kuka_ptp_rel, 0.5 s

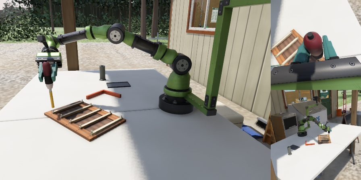R joints 12 61 -16 43 22 126 22, 565 6 177, 0 84 -55, 100 0 0, 35. Camera 393 787 382, -22 -92 -33, -97 22 2

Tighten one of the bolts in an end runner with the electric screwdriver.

PTP_REL {A1 0.21, A2 1.18, A3 0.13, A4 -0.45, A5 0.36, A6 -0.66, A7 -0.23}
GRIP(24.9)
